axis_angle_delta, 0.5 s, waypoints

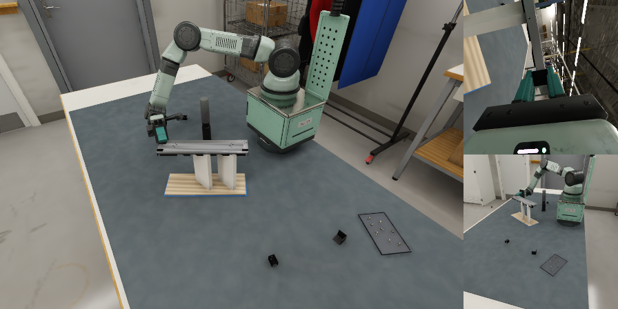R 516 -45 936, 21 98 0, 1 0 100, 28. Camera 703 676 1482, -42 -64 -65, -84 55 0

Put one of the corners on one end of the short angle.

position: 0.0 0.0 -0.3; gripper: 2.5
